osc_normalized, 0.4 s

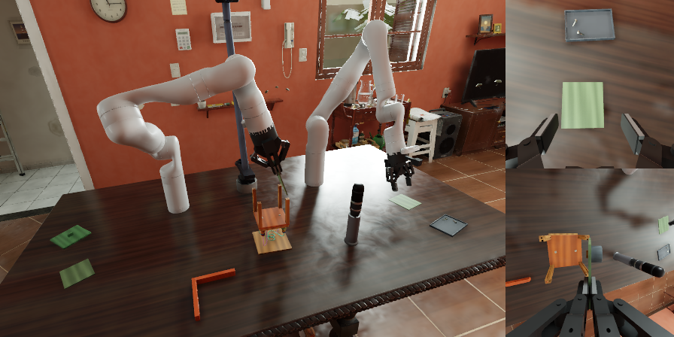R 423 2 301, -2 32 -95, 10 94 31, 2. L 339 590 74, 38 6 -92, 22 -97 3, 85. Camera 1140 -254 665, -87 22 -43, 27 96 -5

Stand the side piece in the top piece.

[0.000, 0.000, 0.000, 0.000, 0.000, 0.000, 1.00, 0.017, 0.073, -0.131, 0.033, -0.014, 0.022, -1.00]
